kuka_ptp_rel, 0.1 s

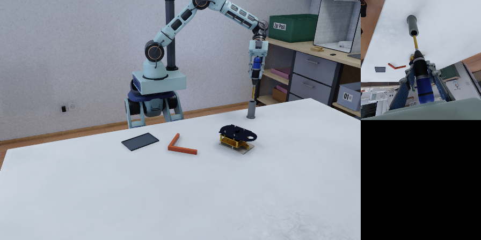R joints -77 40 -10 79 -38 76 117, 388 430 245, 57 -41 -71, 57 82 -1, 34. Torso joints 315. Base. Camera 1581 -430 663, -85 32 -43, 35 93 -1

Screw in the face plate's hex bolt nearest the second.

PTP_REL {A1 0.25, A2 -0.55, A3 -0.10, A4 0.45, A5 -0.12, A6 -0.17, A7 -0.30}
GRIP(19.7)
